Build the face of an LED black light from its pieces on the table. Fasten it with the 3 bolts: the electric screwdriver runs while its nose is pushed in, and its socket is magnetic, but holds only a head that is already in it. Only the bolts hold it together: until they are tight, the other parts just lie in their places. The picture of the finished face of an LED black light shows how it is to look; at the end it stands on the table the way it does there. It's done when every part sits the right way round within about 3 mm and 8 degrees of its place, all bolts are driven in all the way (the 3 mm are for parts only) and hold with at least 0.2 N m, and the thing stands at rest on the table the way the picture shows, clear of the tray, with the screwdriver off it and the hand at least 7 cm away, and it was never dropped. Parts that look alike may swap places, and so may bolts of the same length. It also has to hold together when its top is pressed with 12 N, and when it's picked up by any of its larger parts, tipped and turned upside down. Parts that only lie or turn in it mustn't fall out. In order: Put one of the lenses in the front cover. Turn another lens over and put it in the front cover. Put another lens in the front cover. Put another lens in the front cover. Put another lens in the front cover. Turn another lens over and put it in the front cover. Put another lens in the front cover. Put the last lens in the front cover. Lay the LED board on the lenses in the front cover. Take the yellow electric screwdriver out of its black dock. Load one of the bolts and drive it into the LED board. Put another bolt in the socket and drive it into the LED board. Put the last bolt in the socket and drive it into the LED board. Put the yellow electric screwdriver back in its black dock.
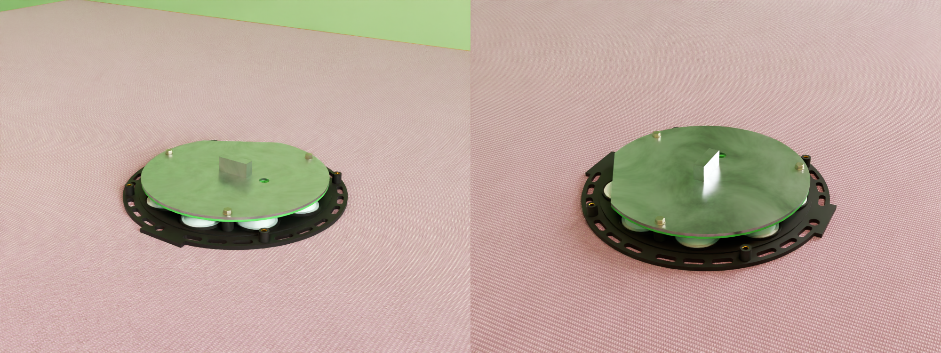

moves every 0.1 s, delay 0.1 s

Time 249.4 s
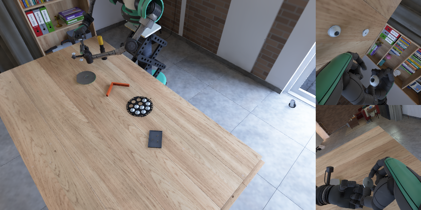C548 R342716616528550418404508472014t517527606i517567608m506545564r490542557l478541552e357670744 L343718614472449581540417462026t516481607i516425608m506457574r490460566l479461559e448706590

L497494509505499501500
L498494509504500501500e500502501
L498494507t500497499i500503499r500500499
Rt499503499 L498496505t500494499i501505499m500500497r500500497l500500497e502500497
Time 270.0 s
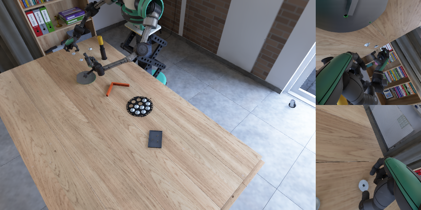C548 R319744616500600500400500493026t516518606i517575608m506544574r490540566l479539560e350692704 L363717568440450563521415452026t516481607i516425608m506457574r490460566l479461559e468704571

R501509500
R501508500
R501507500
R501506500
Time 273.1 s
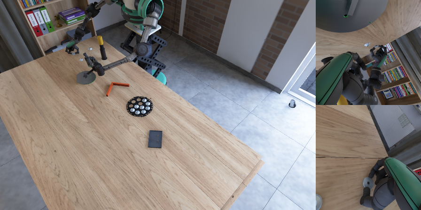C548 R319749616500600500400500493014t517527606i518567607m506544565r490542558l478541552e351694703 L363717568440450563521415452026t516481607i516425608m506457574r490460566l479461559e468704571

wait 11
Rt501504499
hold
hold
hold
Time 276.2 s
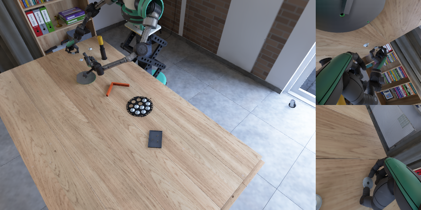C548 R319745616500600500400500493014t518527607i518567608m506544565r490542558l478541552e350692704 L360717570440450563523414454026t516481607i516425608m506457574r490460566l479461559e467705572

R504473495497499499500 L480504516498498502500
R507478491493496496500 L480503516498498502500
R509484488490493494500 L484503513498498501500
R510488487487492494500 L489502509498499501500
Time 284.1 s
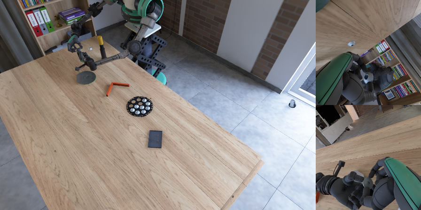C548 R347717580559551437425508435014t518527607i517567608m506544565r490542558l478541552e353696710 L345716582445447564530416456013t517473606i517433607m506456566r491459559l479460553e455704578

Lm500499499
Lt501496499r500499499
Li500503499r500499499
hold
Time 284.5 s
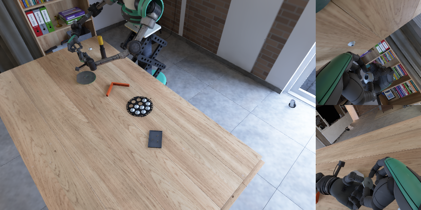C548 R347717580559551437425508435014t517527607i518567607m506544565r490542558l478541552e353696710 L345716582445447564530416456014t517473606i517433607m506455565r490459558l479459553e455704578

hold
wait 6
Ri500497499
Rt500501500i500499500
Rt500499500i500501500
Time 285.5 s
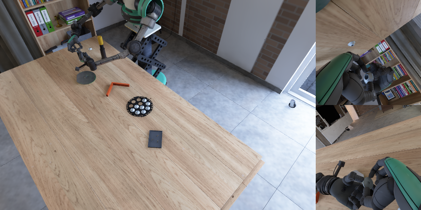C548 R347717580559551437425508435014t517527607i517567607m506544565r490542558l478541552e353696710 L345716582445447564530416456013t517473606i517433607m506455564r490458558l479459553e455704578

Rt500498500
Rt500497500i500502500
Rt500497500i500503500 Li501504499
Rt499495500i499505500m500500502r500500501l500500501
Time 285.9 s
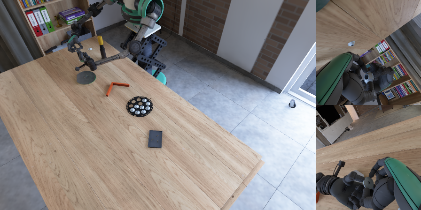C548 R347717580559551437425508435018t517524607i517569608m506544565r490542558l478541552e353696710 L345716582445447564530416456013t517473606i517433607m506455564r490458558l479459553e455704578

Rm500499505r500500503l500500503
Rm500500506r500499504l500500503
Ri500501500m500500506r500500504l501498505
R499499501i500501500m500500505r500500503l501498503 L500500499
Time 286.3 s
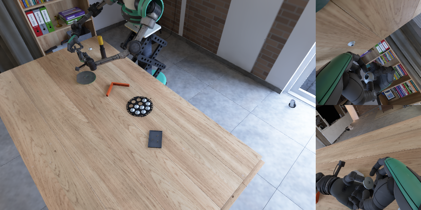C548 R347717580559551437425508435023t516520607i517573608m506544571r490541562l478541556e353696710 L345716582445447564530416456013t518473606i518433608m506455564r490458558l479459553e455704578

R496496505r500500502l501499503e496494504 L504504496
R492493509500499500500r500500502 L508507492
R492495510501498502500 L512508488498500499500
R494499508503497505500r500500501l500500501 L515506485495501499500
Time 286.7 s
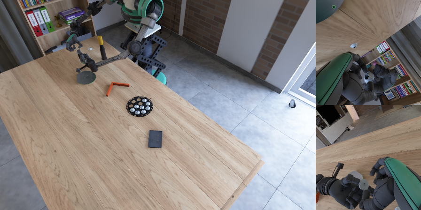C548 R344716583560551438425507434024t516520607i517574608m506543574r490541564l479539559e352694712 L348718580445447565530415456013t518473606i518433608m506455564r490458558l479459553e456704578

R496502507506496509500r500499501 L521504481490502497500
R497506507508494511500t501499500i500501500 L526503477486503496500
R498508507509493513500 L530503473485504495500
R498509507509493514500t500499500i500501500r500499501 L531503471484504495500e522488478
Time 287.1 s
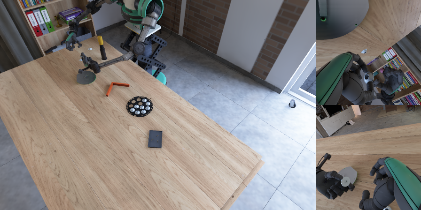C548 R342719587555567449430503428025t517519607i517574608m506543574r490541565l479539559e350690712 L359721570445464575523407472013t518473606i518433608m506455564r490458558l479459553e465702570

R498509507509493514500 L531502471483504495500
R499510507509493514500i500501500 L530502471483504495500
R499510508510493515500t500499500 L530502472483504495500
R499509508510493515500 L530502473483504495500
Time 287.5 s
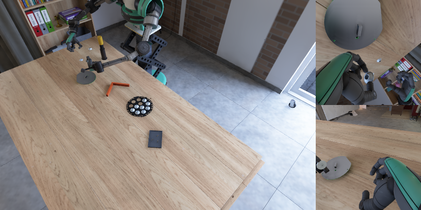C548 R341724590543583465438499422026t516519607i516575608m506543574r490540566l479539560e348688711 L373723558447489584514401495013t518473606i518433608m506455564r490458558l479459553e474697562

R499509507509493514500 L530502473483504495500
R500510506509493514500 L530503473483504495500
R500511506510493514500 L530503473483505495500
R500511506510493514500 L530502473483504495500
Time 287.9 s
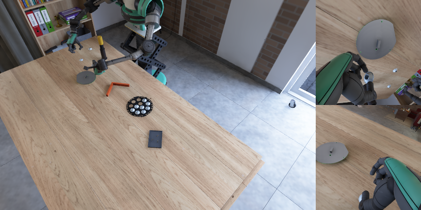C548 R340729594526595481447497415026t516518607i516575608m506543574r490540566l479539560e347687709 L386725546453515587506402520013t518473606i518433608m506455564r490458558l479459553e482691557

R500511506509493514500 L530502474483504495500
R500511506509493514500 L530503474483504494500e519485491
R501511505509493513500 L529503473483504494500
R501512504508494511500 L528503472483504495500
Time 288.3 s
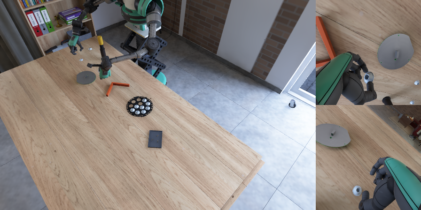C548 R339734597507600496457499410026t516518607i516575608m506543574r490540566l479539560e347686707 L400727534460540582500410544013t518473606i518433608m506455564r490458558l479459553e491686554

R500516504505497507500 L528504473483504495500
R499521505502499503500 L529503474483504495500
R499520503e502503502 L530503475483504495500
R499516502 L531503475483504495500
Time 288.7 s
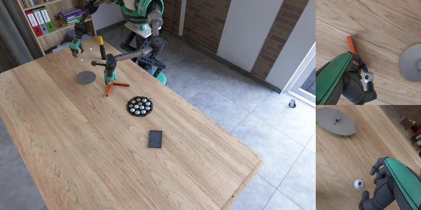C548 R339742599501600500460501409026t516518607i516575608m506543574r490540566l479539560e348688706 L413730522468563571497424565013t518472606i518433608m506455564r490458558l479459553e499681552

R500509501 L531504475483504494500
L531504475483503494500
L531504475483503495500
R500499500 L530504475483504495500
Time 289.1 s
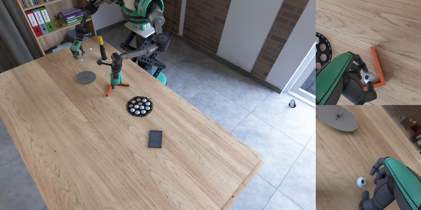C548 R339744599501600500460500409026t516518607i516575608m506543574r490540566l479539560e348688706 L427733511478581554495444583013t518472606i518433608m506455564r490458558l479459553e508677553

L530505475483504495500
L530505475483504495500
L530505476483504495500
L529503476483503495500
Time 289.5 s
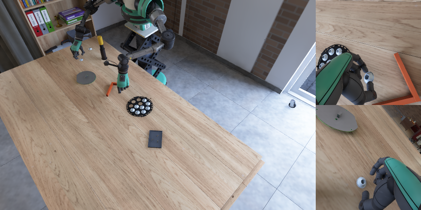C548 R339744599501600500459500409026t516518607i516575608m506543574r490540566l479539560e348688706 L439735501487592536497464593013t518472606i518433608m506455564r490458558l479459553e515674554

L529504476483503495500
L529506477483504495500
L526508479484504495500
L522510482486503496500
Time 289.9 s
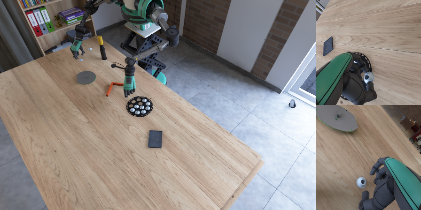C548 R339744599501600500459500409026t516518607i516575608m506543574r490540566l479539560e348688706 L453738488497600509501491600013t518472606i518433608m506455564r490458558l479459553e524669557

L516514487490502497500
L512517491
L506518495498500500500
L502515498e496503499
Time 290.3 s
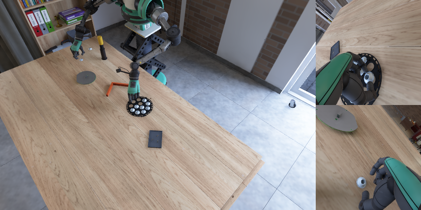C548 R339744599501600500459500409026t516518607i516575608m506543574r490540566l479539560e348688706 L459745484500600500503500600013t518472606i518434608m506455564r490458558l479459553e525670558

L500508499
hold
hold
hold
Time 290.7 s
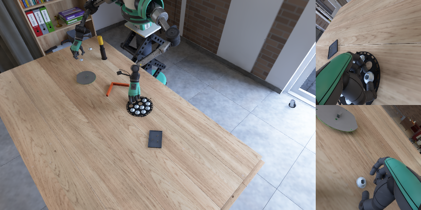C548 R339744599501600500459500409026t516518607i516575608m506543574r490540566l479539560e348688706 L459747483500600500503500600013t518472606i518434608m506455564r490458558l479459553e524670558

hold
Lt499496499i500504498
hold
hold
hold
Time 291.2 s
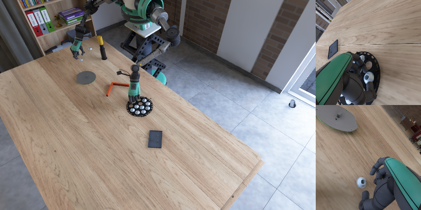C548 R339744599501600500459500409026t516518607i516575608m506543574r490540566l479539560e348688706 L459747483500600500503500600013t517472607i517434607m506455564r490458558l479459553e524670558

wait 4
L501499500
L504500499
L506500498
L505502499
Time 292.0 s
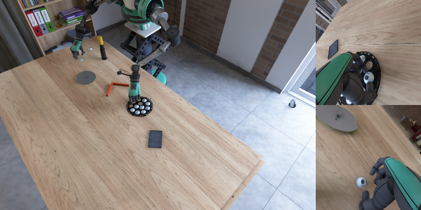C548 R339744599501600500459500409026t516518607i516575608m506543574r490540566l479539560e348688706 L459747483500600500503500600013t517472607i517434607m506455564r490458558l479459553e524670558

L502503500
L501503500t501496498
L500503500
hold
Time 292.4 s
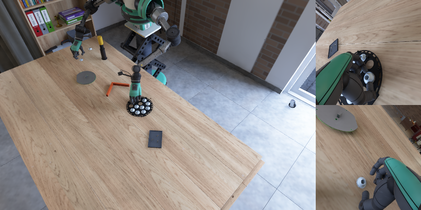C548 R339744599501600500459500409026t516518607i516575608m506543574r490540566l479539560e348688706 L461748483500600500503500600013t517472607i517434607m506455564r490458558l479459553e524670558

L500501500t500496498
L500501500
hold
hold
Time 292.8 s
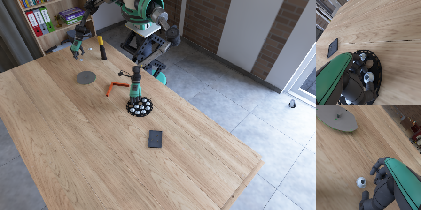C548 R339744599501600500459500409026t516518607i516575608m506543574r490540566l479539560e348688706 L461749483500600500503500600013t517472606i517434607m506455564r490458558l479459553e524670558

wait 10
Lt500497499i501503499
Lt500499500i500501500
Lt500501500i500499500
Lt500502500i500498500
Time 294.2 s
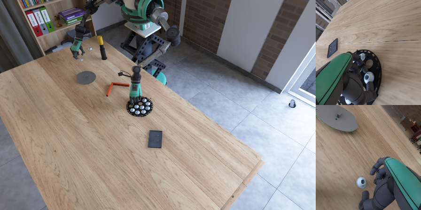C548 R339744599501600500459500409026t516518607i516575608m506543574r490540566l479539560e348688706 L461749483500600500503500600013t517473607i517434607m506455564r490458558l479459553e524670558

Lt500503500i500497500
Lt499504500i499497500m500500502r500500501l500500501
Lm500501505r500500503l500501504
Lm500501507r500501504
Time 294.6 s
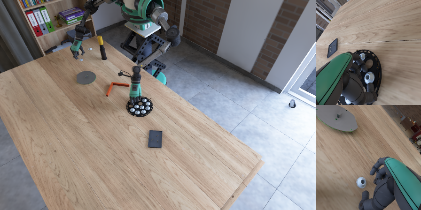C548 R339744599501600500459500409026t516518607i516575608m506543574r490540566l479539560e348688706 L461749483500600500503500600019t517477607i517430607m506456567r490458559l478459554e524670558

L500499501t500502500i500497500m500501506r500500504l500500503
L500496501m500500504r500500503l500500502
L500493500t500502500i500497500m500500503r500500502
L501490500t500504500i500497500r500500502l500500502
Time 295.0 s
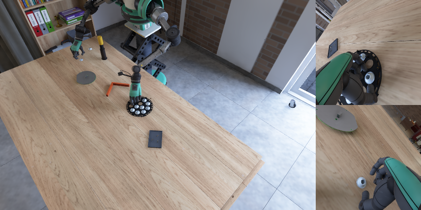C548 R339744599501600500459500409026t516518607i516575608m506543574r490540566l479539560e348688706 L461748483500600500503500600022t517478607i517427607m506456573r490458563l478460557e525670558

L501489500i499497500l500500501
L501490500r500501501
L500493500r500501502l501501501
L500496500
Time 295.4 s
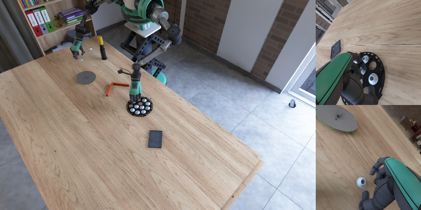C548 R339744599501600500459500409026t516518607i516575608m506543574r490540566l479539560e348688706 L461744483500600500503500600026t517482607i516424607m506456574r490459565l478460558e526668558

hold
hold
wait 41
R501502499
R503507497
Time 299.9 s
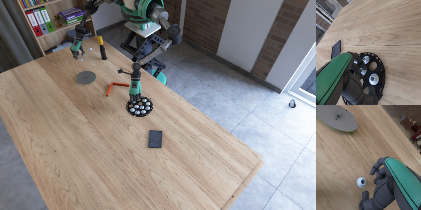C548 R339744599501600500459500409026t516518607i516575608m506543574r490540566l479539560e348688706 L461743483500600500503500600026t517482607i516424607m506456574r490459566l479461560e526668558

R504510496
R504510496
R502509498500500501500
R501508499
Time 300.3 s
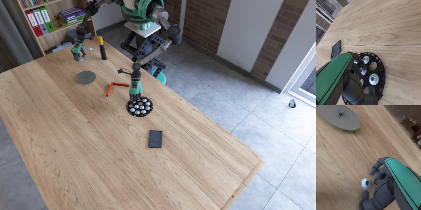C548 R340749597500600500460500409026t516518607i516575608m506543574r490540566l479539560e349690704 L461744483500600500503500600026t517482607i516424607m506456574r490459566l479461560e526668558

R501506500
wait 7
Rt500503500i500497500
Rt500502500i500498500r500500499
Rt500504499i500496499m500500497r500500497l500500498
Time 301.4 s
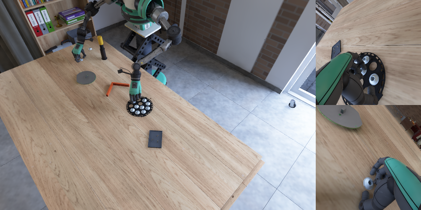C548 R340751597500600500460500409025t516519607i517574607m506543574r490540566l479539560e350691704 L461743483500600500503500600026t517482607i516424607m506456574r490459566l479461560e526668558

Rt500504499i500497499
R500500500m500500497r500500497l501500497
Ri500498500m500500497r500500497
Rt500502500m500500497r500500497l501501498
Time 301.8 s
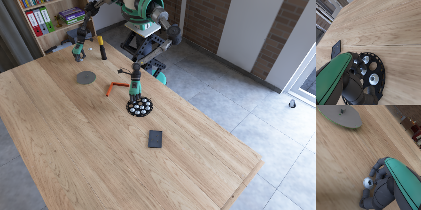C548 R340751597500600500459500409018t516524606i517570607m506543570r490540562l479539557e350691704 L461743483500600500503500600026t517482607i516424607m506456574r490459566l479461560e526668558

R500501500i500498500m500500497r500500497l500500498
Rt500503500i500497500m500500497r500501497l500500498
Rt501503500m500500497l500500498
Rt501502500i500498500m500501498l500501498
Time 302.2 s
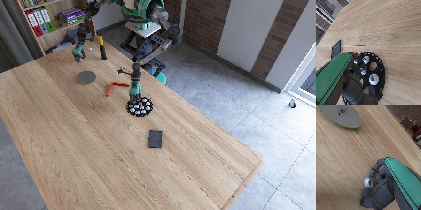C548 R340751597500600500460500409015t516526606i517568607m506543567r490540559l479540554e350691704 L461743483500600500503500600026t517482607i516424607m506456574r490459566l479461560e526668558

R500501500t501502500i500498500r500501499
Rm500501499l500501499
R500501500500500501500t500503499i500497499r500501499
Rr500501499
